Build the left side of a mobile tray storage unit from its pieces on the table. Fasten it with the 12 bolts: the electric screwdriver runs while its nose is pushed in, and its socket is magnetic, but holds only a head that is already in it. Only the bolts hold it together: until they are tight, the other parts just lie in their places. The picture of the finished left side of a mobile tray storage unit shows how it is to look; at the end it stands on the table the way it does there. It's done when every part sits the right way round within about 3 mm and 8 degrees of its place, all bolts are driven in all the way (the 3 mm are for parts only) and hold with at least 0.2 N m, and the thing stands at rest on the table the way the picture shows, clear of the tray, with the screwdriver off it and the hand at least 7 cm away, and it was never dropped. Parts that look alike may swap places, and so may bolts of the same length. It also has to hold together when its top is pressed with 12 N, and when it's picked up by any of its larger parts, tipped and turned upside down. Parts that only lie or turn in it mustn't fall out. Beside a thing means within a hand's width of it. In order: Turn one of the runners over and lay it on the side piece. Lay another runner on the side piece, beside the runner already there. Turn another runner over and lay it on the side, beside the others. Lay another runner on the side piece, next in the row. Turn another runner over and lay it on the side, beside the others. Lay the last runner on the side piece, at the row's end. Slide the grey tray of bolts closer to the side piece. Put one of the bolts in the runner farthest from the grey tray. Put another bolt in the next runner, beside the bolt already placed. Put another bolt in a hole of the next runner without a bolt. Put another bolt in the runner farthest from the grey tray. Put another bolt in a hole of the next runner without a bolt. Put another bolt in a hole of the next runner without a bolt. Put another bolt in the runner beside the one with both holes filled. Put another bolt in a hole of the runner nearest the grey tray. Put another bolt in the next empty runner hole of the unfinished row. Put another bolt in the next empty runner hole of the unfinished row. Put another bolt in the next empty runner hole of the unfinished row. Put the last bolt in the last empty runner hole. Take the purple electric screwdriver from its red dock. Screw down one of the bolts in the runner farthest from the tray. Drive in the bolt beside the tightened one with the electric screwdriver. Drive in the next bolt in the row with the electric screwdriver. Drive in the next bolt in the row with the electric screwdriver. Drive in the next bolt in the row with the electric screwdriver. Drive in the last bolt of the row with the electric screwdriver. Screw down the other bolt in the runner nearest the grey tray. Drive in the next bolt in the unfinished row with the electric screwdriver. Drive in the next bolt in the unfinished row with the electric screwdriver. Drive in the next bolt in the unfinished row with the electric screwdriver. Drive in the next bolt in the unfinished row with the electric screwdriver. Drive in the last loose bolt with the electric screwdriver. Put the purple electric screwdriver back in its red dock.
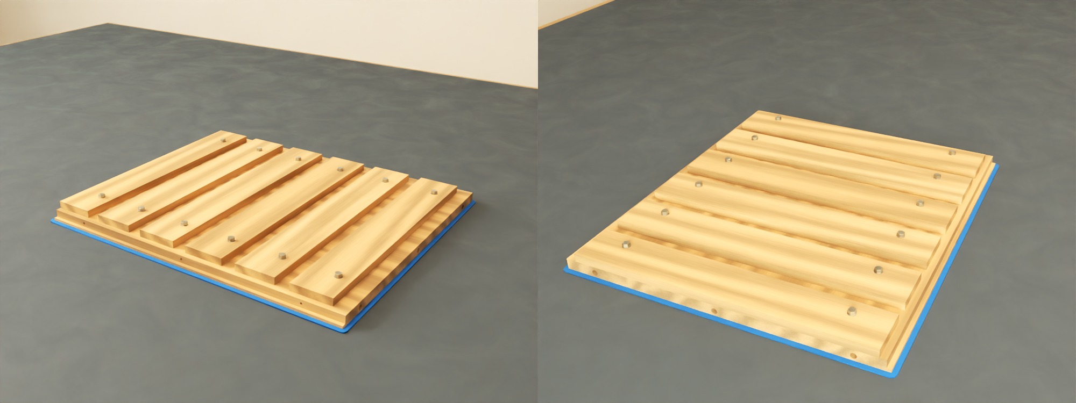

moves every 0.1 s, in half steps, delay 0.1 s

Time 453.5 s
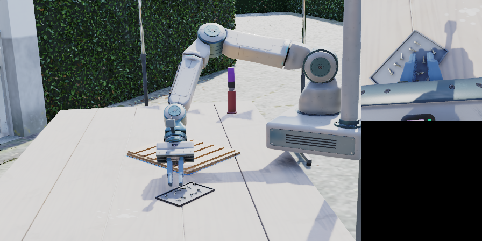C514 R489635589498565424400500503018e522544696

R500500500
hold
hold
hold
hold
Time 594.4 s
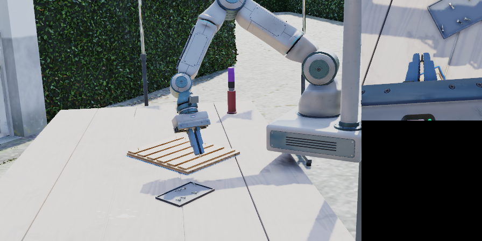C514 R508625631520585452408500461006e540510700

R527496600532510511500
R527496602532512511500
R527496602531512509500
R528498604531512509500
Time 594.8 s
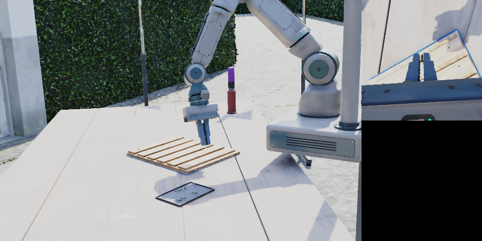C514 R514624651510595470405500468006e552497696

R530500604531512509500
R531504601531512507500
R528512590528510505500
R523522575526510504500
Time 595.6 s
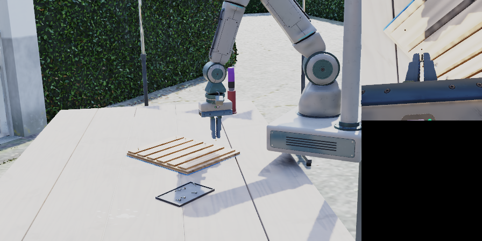C514 R524629683499600501402500481006e559490685

hold
hold
hold
hold
hold
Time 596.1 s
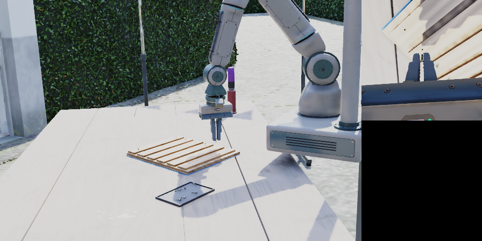C514 R524630683500600502402500482006e558491684

hold
hold
R500500502
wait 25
R500504498
R499512496
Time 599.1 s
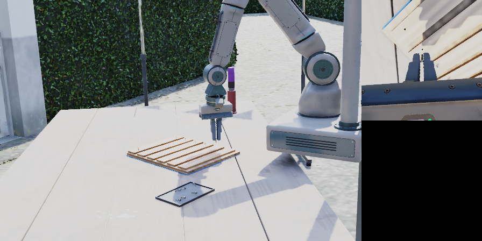C514 R524630683500600502402500482006e558491684

R498518492
R498520492
R501518494
R501512498
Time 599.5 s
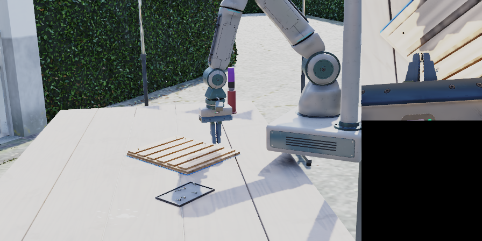C514 R523633682500600502402500482006e555493683

R502508501
R503504505
R504504507
R504506507
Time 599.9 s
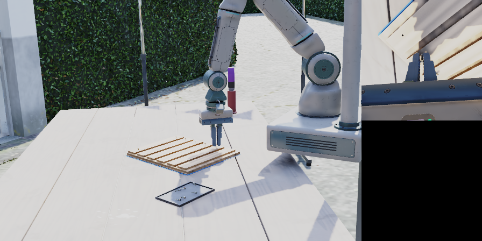C514 R524635682499600502402500481006e554494683

R503506505508500500500
R502504500519500503500
R501504498532500504500e499508379
R501504496536500505500
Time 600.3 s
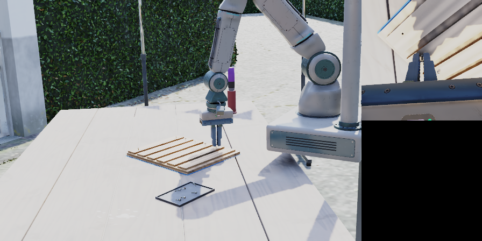C514 R524636683498600508402500482006e553494677

R501504494536500505500
R503506495537500507500
R503506495535500508500
hold
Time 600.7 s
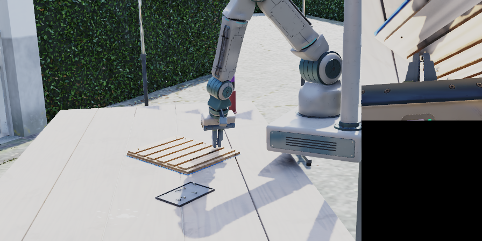C514 R524636682494594532402500482006e556499648

hold
R502500500500500500500
hold
hold
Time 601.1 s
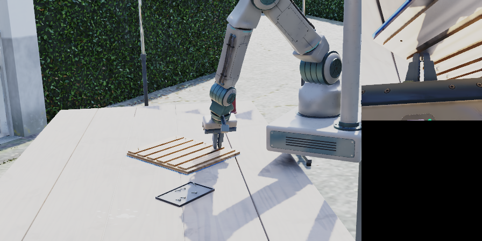C514 R524636682492591541402499481006e558503636

hold
hold
hold
hold
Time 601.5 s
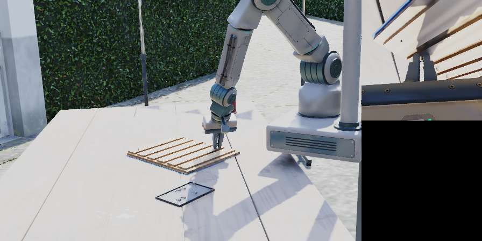C514 R524636682491591541402499481006e558503636

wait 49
R502500500500500498515
R502500500500500498510
hold
hold
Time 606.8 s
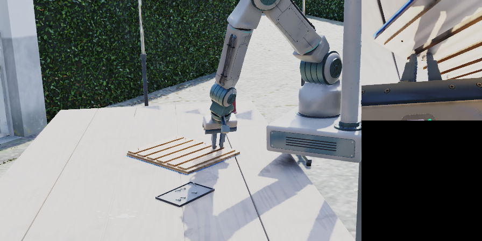C514 R524636682492591541402500481016e558503636

R498490499498500500500
R496472493
R494460477489500499500
R489458455480498495503
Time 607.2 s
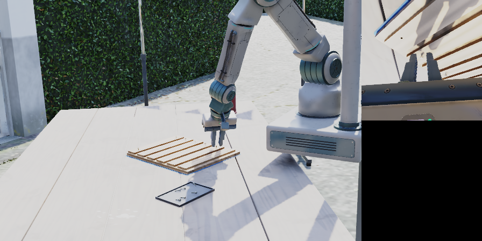C514 R524633681492591540402500481016e559500638

R481466441469496493500
R476482430465496492500
R477492423463496493500
R478496421461496491495
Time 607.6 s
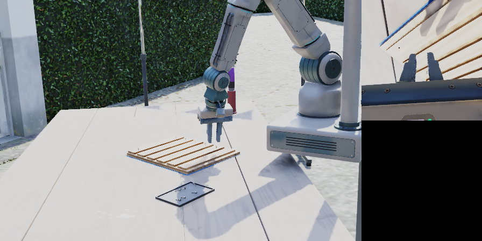C514 R520628668496598521402500479019e562491655

R480496420461494491500
R478498421461494491500
R478500419461496491500
R476498419460496489500
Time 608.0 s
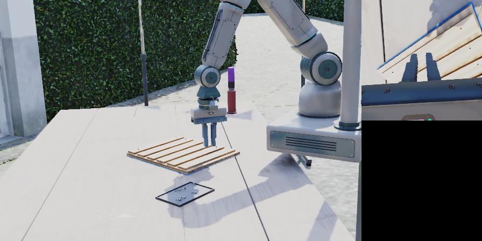C514 R516627652501600495403500475014e557492669

R476498419460496489500
R474496420460496489500e452544574
R476496419460496489500
R475494424460496489500
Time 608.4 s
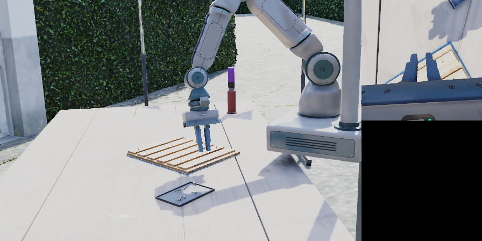C514 R511626636509595470404500473014e549498681

R477496423460494487500
R475498424460496487500
R477502423460496487500
R481502422460496489500
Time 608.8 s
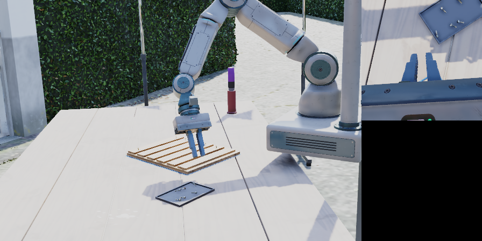C514 R506625621518583447405501469014e539510693

R482516426464496488500
R483536438468498489500
R487550454478498493500
R494548475
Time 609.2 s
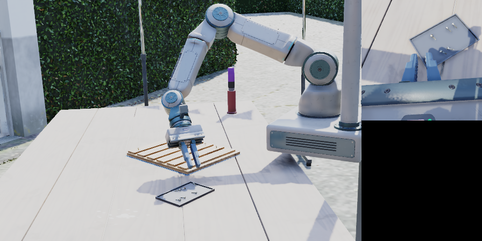C514 R502630607525567430406501467014e529528698

R499532488496500499500
hold
hold
hold
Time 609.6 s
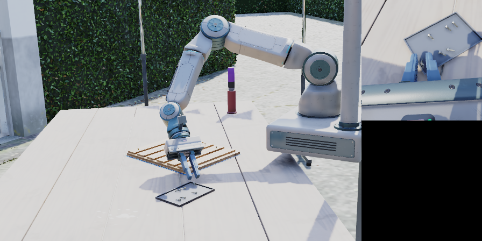C514 R502635605526564428406500466014e525537698

hold
hold
R500500500
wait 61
R500500500500500500496
R502502500500496500500
R502506500500492500500
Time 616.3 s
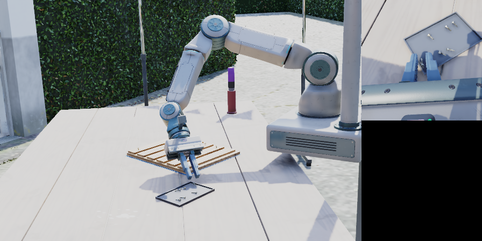C514 R502635605526564428406500466010e525537698

R502510500500492500500
R500514502500494500500
R500512502500496500500
R498510500
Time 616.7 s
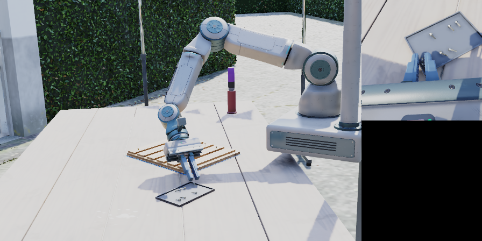C514 R502637605529564429408500462010e524539697

R500506498
R500506500
R500506500
R500508502
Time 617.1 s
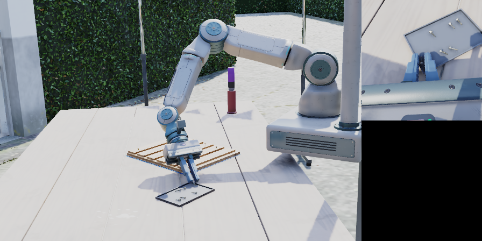C514 R502639605530564429408500461010e524541697

R500500500
hold
hold
hold
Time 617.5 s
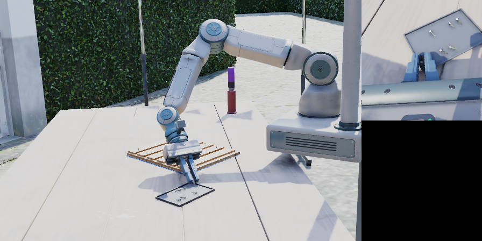C514 R502639605530564429408500461010e524541697

hold
hold
R500500500500494500500
R500500500500484500500
R498500499500474500500
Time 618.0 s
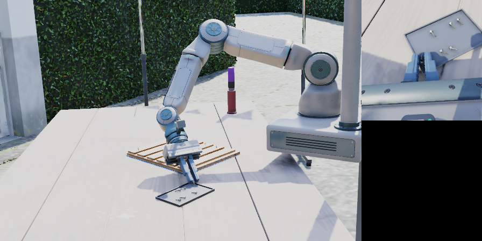C514 R502639605533564431410500457010e523541695

R497500497500466500500
R495500495500460500500
R495502495500458500500
R495502495500458500500
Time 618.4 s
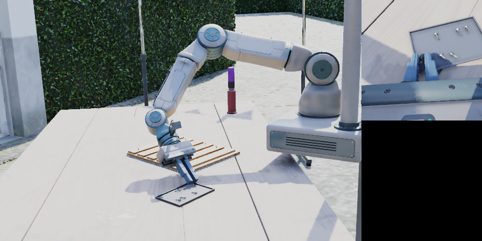C514 R501639604548564440422500438010e522544689

R495500497500458500500
R495500497500460502500
R497500497500464502500
R499500496500474500500
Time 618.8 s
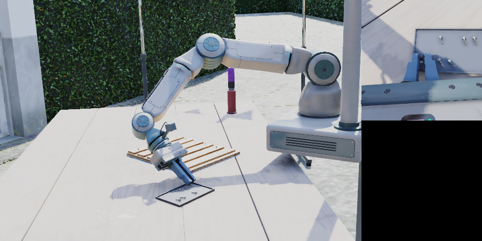C514 R500639604562564456442500418010e520551678

R500500498500486500500
hold
hold
hold
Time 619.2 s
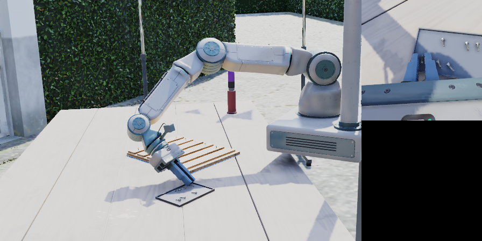C514 R500639603566564462450500413010e519554672

hold
hold
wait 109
R500500500500504500500
R500500500500510500500
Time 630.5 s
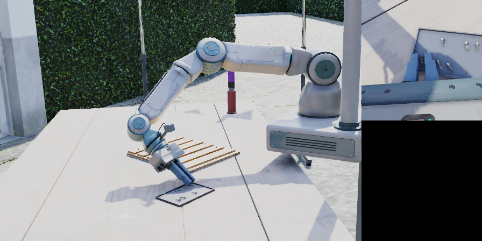C514 R500639603566564461450500414010e519554672

R500498502500516498500
R500498502500520500500
R500502500500516500500
R500504500500510500500
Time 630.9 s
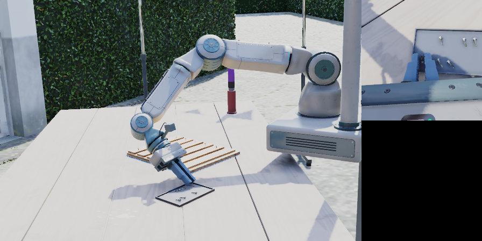C514 R500639603561564454440500420010e519552676

R500508500
R500508500
R502506500
R500500500
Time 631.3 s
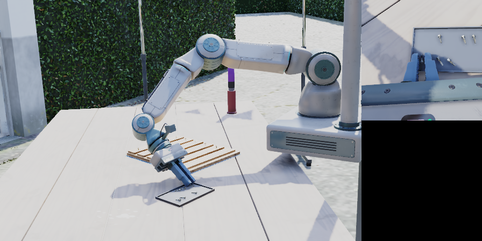C514 R500640603560564452438500421010e519552677

hold
hold
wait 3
R502500500500500500490
hold
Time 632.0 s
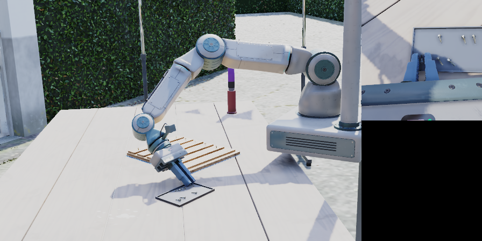C514 R500640603560564453438500421010e519552677

hold
R500500500
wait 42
R500498500
R502482501
R503464503
R497440511503496503500
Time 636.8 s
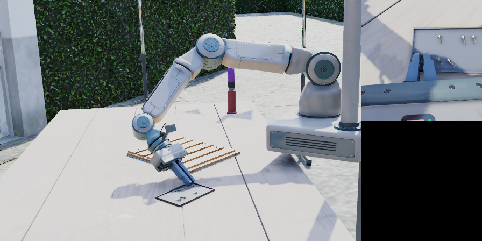C514 R500639603561564453438500421006e520551678

R489430521506490507500
R477440539509482512500
R468464555511474518500
R461484567513470519500
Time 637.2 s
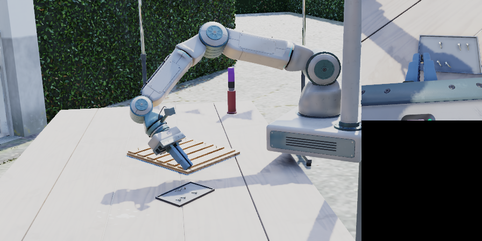C514 R498627607560568459443500418006e522541678

R462492569512470522500
R463498569512472522500
R461498567510472524500
R460498570510470524500
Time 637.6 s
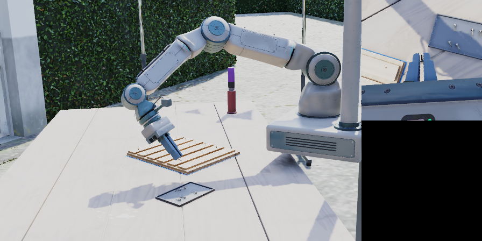C514 R490624621556579476461500408006e523537677

R460498572508470525500
R463498575506470523500e508480523
R465500575504472524500
R464500573504472524500
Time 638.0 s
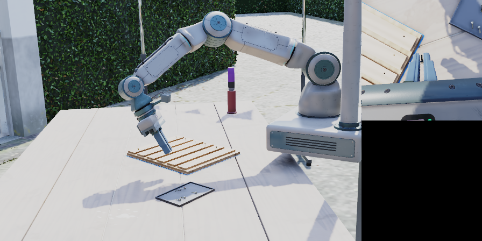C514 R482624635545589491481500402006e525532679

R466498572504472526500
R466498572502470526500
R466500572500470525500
R464502573498472525500
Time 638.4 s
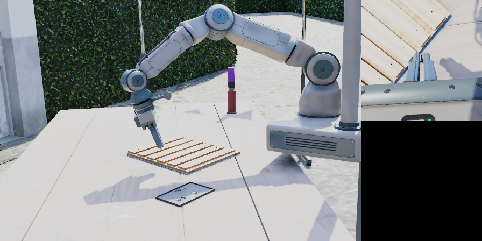C514 R475624650530596500501500400006e528527684

R464500573496472526500
R465500575496472526500
R465502575496472524500
R467512568495474522500
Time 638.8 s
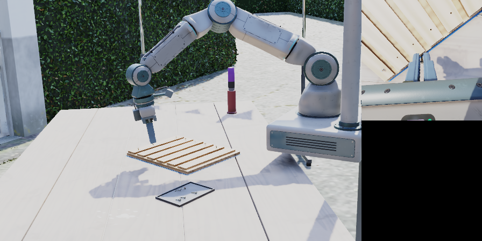C514 R467624664512599502521500402006e531522693

R471520559495476520500
R481528540495484514500e503514538
R491530523498492507500
R498522507
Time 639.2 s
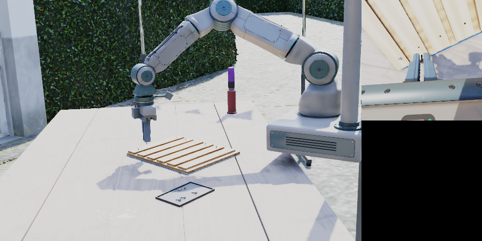C514 R462627676499600500536500407006e533522702

hold
R500500500
hold
hold
hold
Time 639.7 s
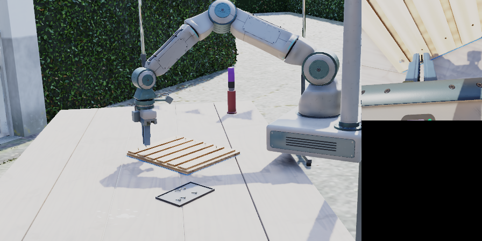C514 R461630677498600499537500407006e533524703

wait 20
R500500500
hold
hold
hold
hold
hold
hold
hold
hold
R502502500
R504510501
R506516501
R506520501
R506520501
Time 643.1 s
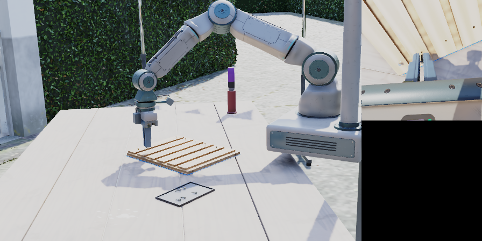C514 R462633677498600499537500407006e532525703

R504516501
R500512502
R496506501
R494506501
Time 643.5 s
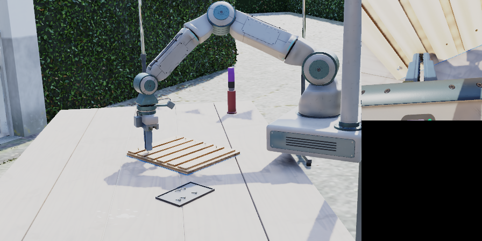C514 R463635677498600499537500407006e532526703

R492506502
R494502501499500504500
R498502499494500518500
R500502498489500530500
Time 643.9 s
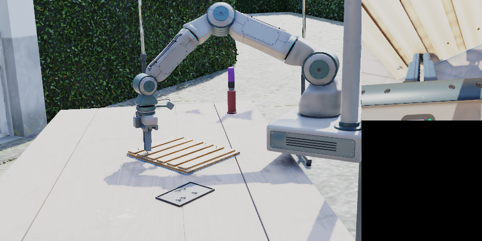C514 R462636677497600499537500407006e531526703

R503504497486498536500
R505504497484498537500
R504508499484500537500
R502508501485500532500
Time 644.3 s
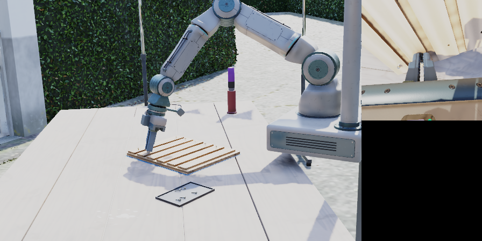C514 R463636677472595489537500407006e537519707

R502506501
R500500500497500505500
hold
hold
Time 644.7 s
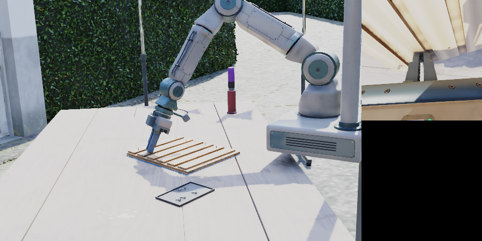C514 R463637677461591484537500407006e539515706

hold
hold
hold
hold
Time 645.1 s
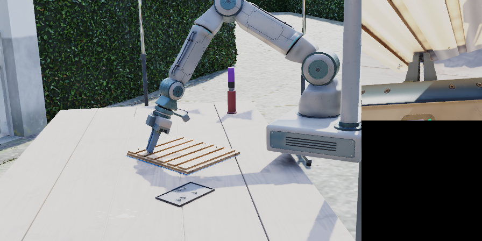C514 R463637677461591484537500407006e539515706

hold
hold
hold
hold
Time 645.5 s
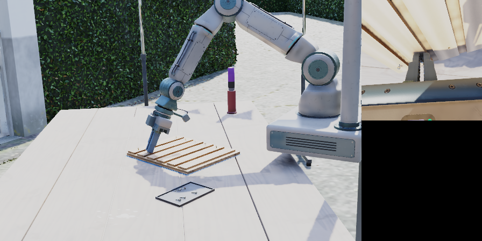C514 R463637677461591484537500407006e539515706

hold
hold
hold
hold
hold
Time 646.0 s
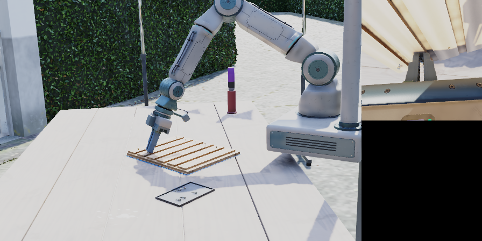C514 R463637677461591484537500407006e539515706

hold
hold
hold
hold
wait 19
